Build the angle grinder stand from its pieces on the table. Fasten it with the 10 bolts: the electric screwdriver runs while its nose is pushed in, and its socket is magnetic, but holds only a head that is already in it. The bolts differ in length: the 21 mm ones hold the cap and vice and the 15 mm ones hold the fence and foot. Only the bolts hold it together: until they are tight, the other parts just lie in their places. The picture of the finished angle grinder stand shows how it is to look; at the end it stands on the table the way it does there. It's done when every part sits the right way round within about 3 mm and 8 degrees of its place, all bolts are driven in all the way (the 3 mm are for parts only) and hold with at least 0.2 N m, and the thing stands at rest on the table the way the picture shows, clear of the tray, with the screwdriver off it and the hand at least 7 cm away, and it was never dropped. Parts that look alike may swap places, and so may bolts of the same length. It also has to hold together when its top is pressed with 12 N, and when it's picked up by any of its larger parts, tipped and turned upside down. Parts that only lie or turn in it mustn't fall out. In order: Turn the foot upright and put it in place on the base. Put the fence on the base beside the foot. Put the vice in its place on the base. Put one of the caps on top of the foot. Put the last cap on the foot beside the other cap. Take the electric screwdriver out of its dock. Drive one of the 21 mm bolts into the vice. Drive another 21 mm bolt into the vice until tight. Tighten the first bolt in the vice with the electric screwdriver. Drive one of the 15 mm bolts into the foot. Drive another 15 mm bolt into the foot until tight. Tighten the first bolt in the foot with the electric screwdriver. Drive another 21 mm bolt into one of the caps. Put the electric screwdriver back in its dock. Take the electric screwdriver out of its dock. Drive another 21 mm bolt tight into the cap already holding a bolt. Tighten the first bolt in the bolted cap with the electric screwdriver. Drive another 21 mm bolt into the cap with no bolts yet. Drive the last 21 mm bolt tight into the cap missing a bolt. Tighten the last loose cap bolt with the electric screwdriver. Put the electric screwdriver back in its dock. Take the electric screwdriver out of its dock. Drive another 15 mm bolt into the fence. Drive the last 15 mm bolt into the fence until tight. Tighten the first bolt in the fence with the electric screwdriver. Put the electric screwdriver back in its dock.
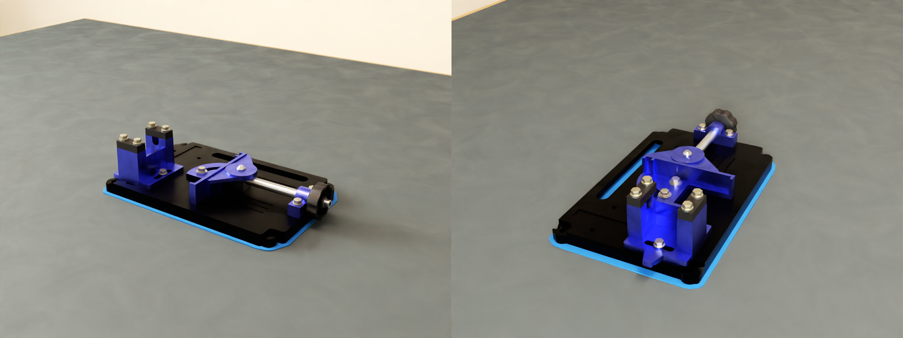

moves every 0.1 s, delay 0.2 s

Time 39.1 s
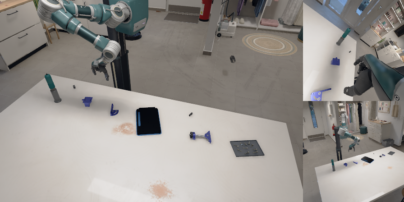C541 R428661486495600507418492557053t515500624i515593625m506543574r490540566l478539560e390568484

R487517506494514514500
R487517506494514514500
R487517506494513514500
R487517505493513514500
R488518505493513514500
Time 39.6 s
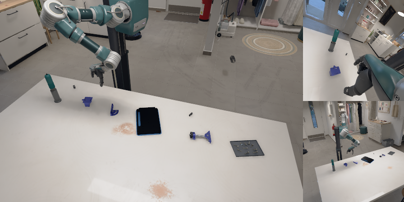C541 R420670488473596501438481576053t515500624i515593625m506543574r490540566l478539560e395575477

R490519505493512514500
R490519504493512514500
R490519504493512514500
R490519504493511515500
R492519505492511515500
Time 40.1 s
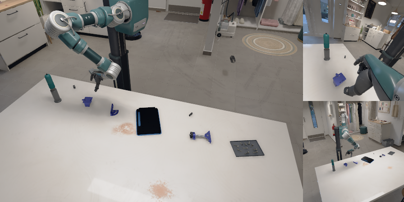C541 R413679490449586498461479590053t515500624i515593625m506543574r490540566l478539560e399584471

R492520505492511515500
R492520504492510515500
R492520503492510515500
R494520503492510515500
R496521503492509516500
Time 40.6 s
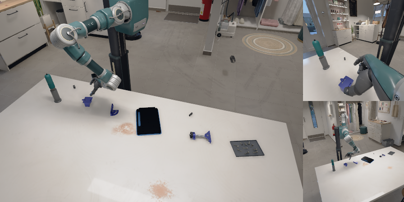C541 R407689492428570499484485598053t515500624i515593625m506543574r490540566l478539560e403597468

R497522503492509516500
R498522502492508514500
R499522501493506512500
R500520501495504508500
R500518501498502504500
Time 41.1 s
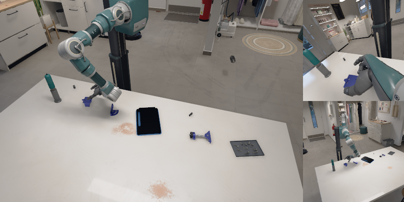C541 R405699492413548504503497600053t515500624i515593625m506543574r490540566l478539560e408612467

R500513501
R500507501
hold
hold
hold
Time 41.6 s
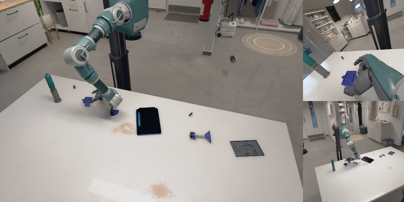C541 R405706492410543505505500600053t515500624i515593625m506543574r490540566l478539560e411617467

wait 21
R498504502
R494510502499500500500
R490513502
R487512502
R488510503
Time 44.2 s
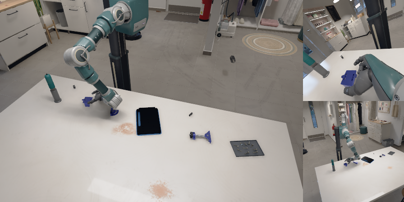C541 R403708493410544505505500600053t515500624i515593625m506543574r490540566l478539560e411619467

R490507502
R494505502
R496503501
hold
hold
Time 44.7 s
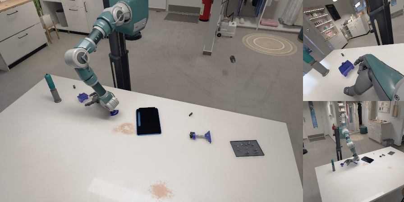C541 R398713493410544505505500600053t515500624i515593625m506543574r490540566l478539560e411621468

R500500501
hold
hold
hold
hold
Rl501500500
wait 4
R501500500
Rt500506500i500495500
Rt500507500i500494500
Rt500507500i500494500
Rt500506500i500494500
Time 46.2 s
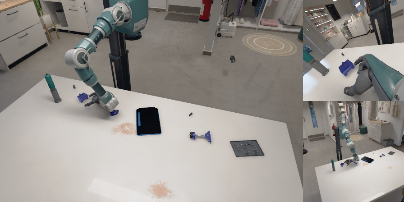C541 R398713493410544505505500600049t515503624i515590625m506543574r490540566l479539560e411621468

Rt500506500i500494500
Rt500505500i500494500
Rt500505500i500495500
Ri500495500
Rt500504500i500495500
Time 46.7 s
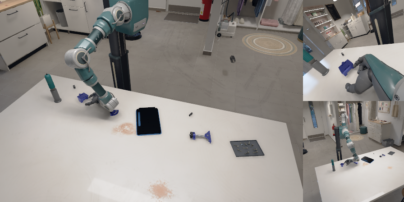C541 R398713493410544505505500600035t515512624i515581625m506543574r490540566l479539560e411621468

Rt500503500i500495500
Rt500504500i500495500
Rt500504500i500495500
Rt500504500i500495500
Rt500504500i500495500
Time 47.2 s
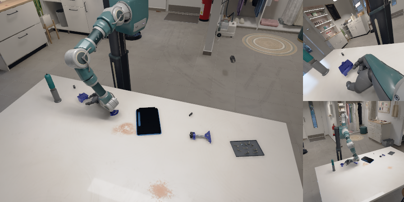C541 R398713493410544505505500600026t515517624i515574625m506543574r490540566l479539560e411621468

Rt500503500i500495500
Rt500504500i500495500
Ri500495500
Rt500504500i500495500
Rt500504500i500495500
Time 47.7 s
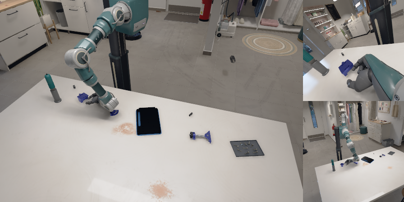C541 R398713493410544505505500600017t515523624i515566625m506543574r490540566l479539560e411621468

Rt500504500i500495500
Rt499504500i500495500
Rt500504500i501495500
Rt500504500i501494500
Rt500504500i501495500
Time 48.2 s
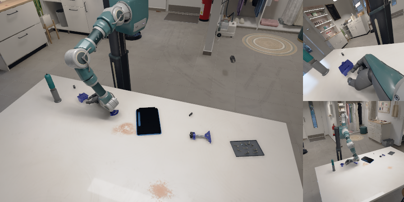C541 R398713493410544505505500600007t515529624i516559626m506543574r490540566l479539560e411621468

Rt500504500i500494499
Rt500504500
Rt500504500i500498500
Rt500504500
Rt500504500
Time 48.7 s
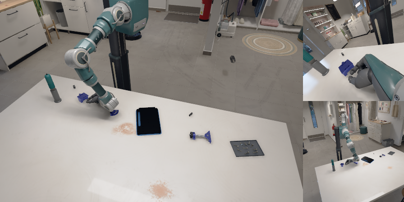C541 R398713493410544505505500600000t515535624i517551625m506543574r490540566l479539560e411621468

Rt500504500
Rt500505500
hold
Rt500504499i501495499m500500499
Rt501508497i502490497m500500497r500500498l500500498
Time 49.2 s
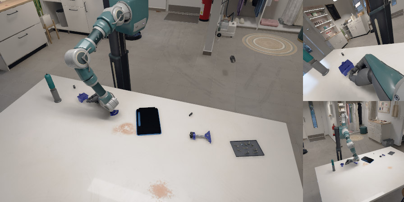C541 R398713493410544505505500600000t515539625i516552626m506543574r490540566l479539560e411621468

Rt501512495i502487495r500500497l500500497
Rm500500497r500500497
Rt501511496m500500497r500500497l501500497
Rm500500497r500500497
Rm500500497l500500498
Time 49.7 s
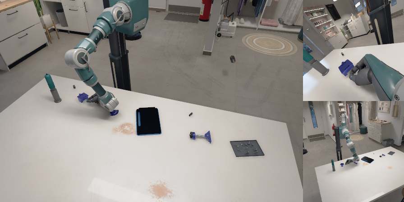C541 R398713493410544505505500600000t515541624i517550625m506543570r490540562l479539556e411621468

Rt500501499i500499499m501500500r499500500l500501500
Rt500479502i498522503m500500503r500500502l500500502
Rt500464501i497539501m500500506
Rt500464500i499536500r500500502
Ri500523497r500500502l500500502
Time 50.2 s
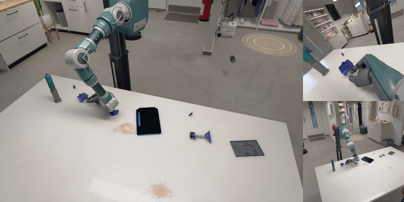C541 R398713493410544505505500600019t515523626i515571628m506543572r490540562l479539556e411621468

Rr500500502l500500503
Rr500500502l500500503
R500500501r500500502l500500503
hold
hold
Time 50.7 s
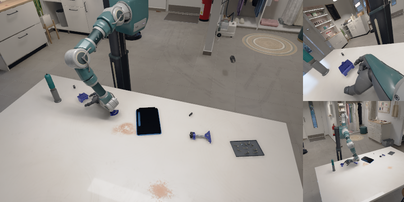C541 R398713493410544505505500600053t515500624i515594625m506543574r490540566l479539560e411621468

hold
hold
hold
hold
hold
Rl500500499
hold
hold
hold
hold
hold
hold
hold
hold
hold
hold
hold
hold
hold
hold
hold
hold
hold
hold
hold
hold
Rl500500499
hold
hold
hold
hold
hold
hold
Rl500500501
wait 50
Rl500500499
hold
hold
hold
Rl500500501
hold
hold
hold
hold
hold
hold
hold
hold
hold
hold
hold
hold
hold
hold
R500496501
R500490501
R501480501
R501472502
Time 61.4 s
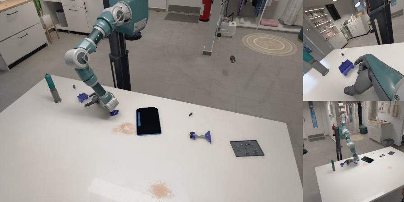C541 R398712493410544505505500600053t515500624i515594625m506543574r490540566l479539560e410620468

R500467502
R500466502
R501471501
R501479501
R500488501
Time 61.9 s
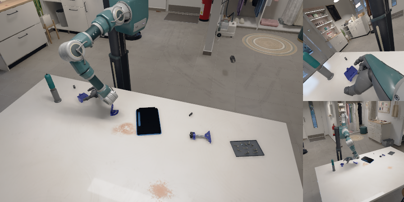C541 R398698493410544504505501600053t515500624i515594625m506543574r490540566l479539560e406607467

hold
hold
hold
hold
hold
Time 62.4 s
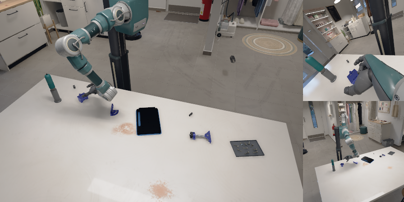C541 R398694493410544505505500600053t515500624i515594625m506543574r490540566l479539560e405604467

hold
B501501495
B503504488
R501499501 B505507478
B507509470
B509511462
B511513454
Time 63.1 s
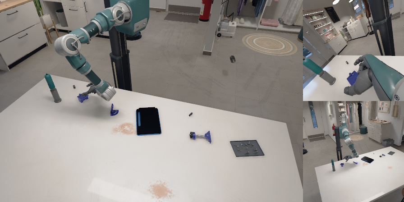C541 R397693497411544509511500599053t515500624i515594625m506543574r490540566l479539560e402604471

B512516447
B514517440
B516519434
B517520428
B518522424
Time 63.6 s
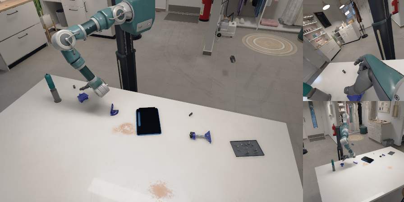C541 R391693514414544526529500596053t515500624i515594625m506543574r490540566l479539560e391604487

B519523419
B521524416
B521525413
B522525412
B522525411
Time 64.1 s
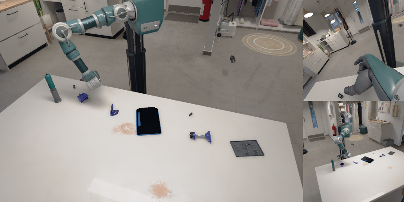C541 R389693539425544549555500583053t515500624i515594625m506543574r490540566l479539560e382604513

B522525411
B521525411
B521524413
B520524416
B520523420
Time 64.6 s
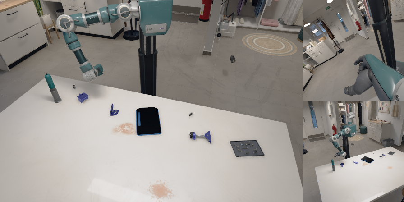C541 R396693566444544570578500562053t515500624i515594625m506543574r490540566l479539560e381604543

B518522423
B517520428
B516519434
B514517441
B512515447
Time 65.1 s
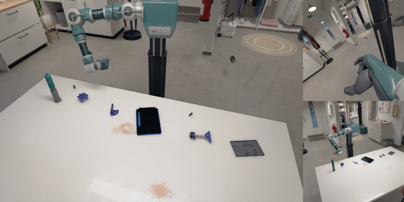C541 R407693586464544582592500540053t515500624i515594625m506543574r490540566l479539560e387604568

B510513455
B509511462
B507509471
B505506479
B503504488
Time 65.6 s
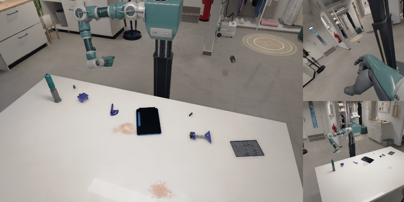C541 R416693596477544587597500525053t515500624i515594625m506543574r490540566l479539560e394604582

hold
hold
hold
hold
hold
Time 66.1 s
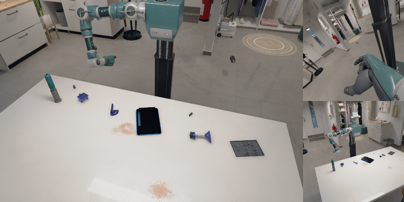C541 R418694597479544587597500523053t515500624i515594625m506543574r490540566l479539560e395604583

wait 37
R504501497498501499500
R508504492493502498500
R513508485488504498500
R516510479485505497500
R518511474483506496500
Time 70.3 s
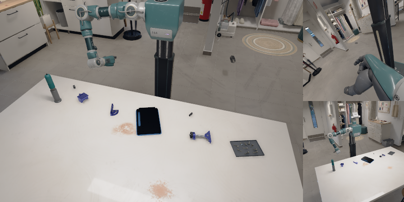C541 R420695595481549585598500521053t515500624i515594625m506543574r490540566l479539560e395603584

R518510471482507496500
R519509469482507496500
R519508467481507496500
R519507466481507496500
R518506464482508497500
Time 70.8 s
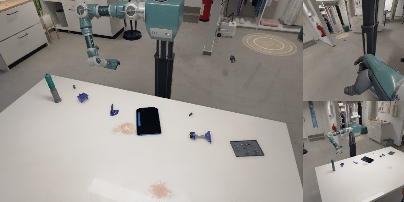C541 R429701580494573568599498511053t515500624i515594625m506543574r490540566l479539560e395601584

R517505463482508497500
R517503461482508497500
R516502461481508498500
R515500459482509498500
R513497459482509498500
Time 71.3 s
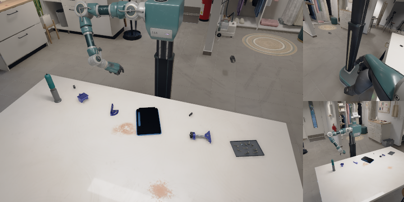C541 R438705560506591542600494499053t515500624i515594625m506543574r490540566l479539560e395600584

R512495458482509498500
R511494457482509499500
R510493455482510500500
R509492455483510500500
R507490456483511500500
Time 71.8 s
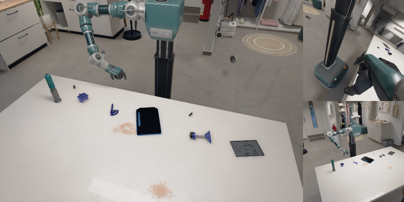C541 R444703537513599510598489486053t515500624i515594625m506543574r490540566l479539560e394599584

R505489457483511500500
R502488457483511501500
R501487457484512501500
R498486456485513501500
R495486457485513501500
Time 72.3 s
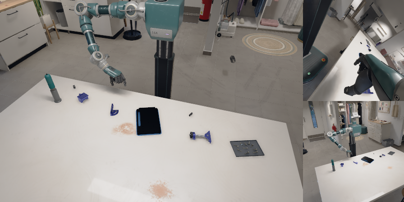C541 R446698514511597479594483471053t515500624i515594625m506543574r490540566l479539560e394600583

R493486459485513502500
R492485461485514503500
R490483462486515503500
R489483466488514503500
R490485472491512502500
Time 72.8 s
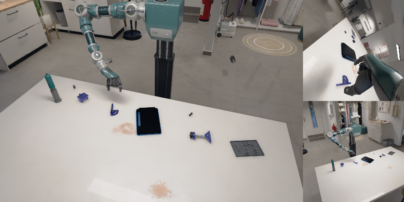C541 R442691494502590456587477457053t515500624i515594625m506543574r490540566l479539560e394602582

R492487477492510502500
R491487478492511502500
R487486477491513503500
R481485475491515504500e514537517
R478484475491517504500
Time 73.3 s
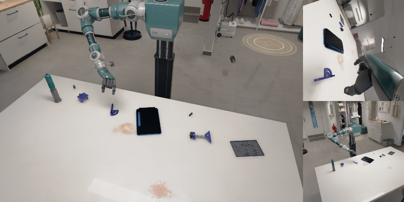C541 R435683478487580442576471442053t515500624i515594625m506543574r490540566l479539560e397611585

R478485477492518504500
R476486480492519504500
R475488484493519504500
R474490489495519504500e522538504
R474491492496519504500
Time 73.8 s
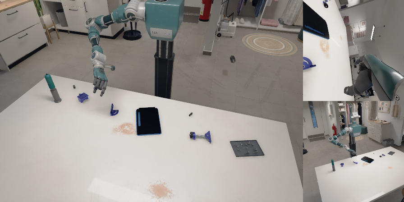C541 R422676467464571439558466426053t515500624i515594625m506543574r490540566l479539560e407633591

R474492494496519504500
R474493497497520504500
R475496501499520504500
R476498505500520503500
R477500508501519502500
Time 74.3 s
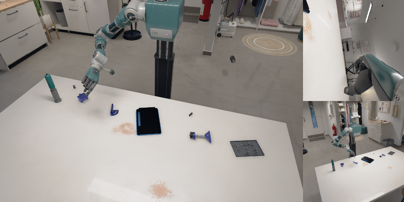C541 R407672464441565452532464412053t515500624i515594625m506543574r490540566l479539560e418650590

R478502510502519502500
R480505512503520502500
R482507515504520501500e518517490
R485510518505519501500
R486512520506519500500
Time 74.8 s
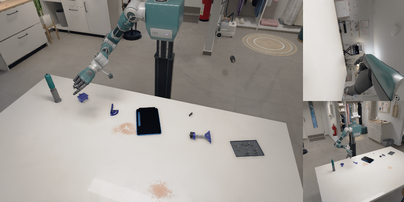C541 R395673470427564477502468405053t515500624i515594625m506543574r490540566l479539560e429661585

R488515522507519499500
R490515524507518499500
R493517526508518499500
R496520528509518498500
R498522528509517497500
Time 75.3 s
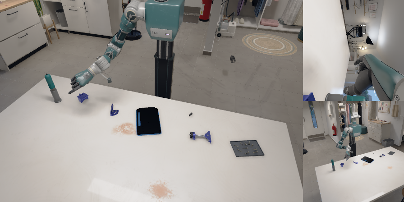C541 R388681482425566508471478407053t515500624i515594625m506543574r490540566l479539560e437667582

R500524528509516497500
R502524527509515496500
R504522524508513497500e508504497
R504520518506509498500
R503519512504505498500
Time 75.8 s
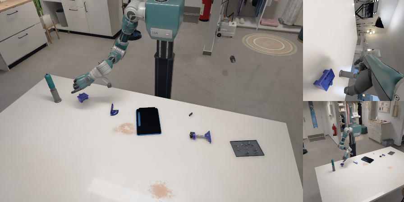C541 R387691496434566536447493416053t515500624i515594625m506543574r490540566l479539560e443671580

R502517506
R501513502
R501507501
hold
hold
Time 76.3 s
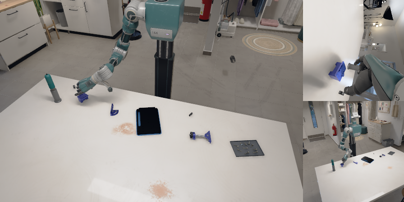C541 R388701501440566546439500421053t515500624i515594625m506543574r490540566l479539560e445672580

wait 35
R501501500
R501506499
R501510499500501500500
R500512499
R500512499
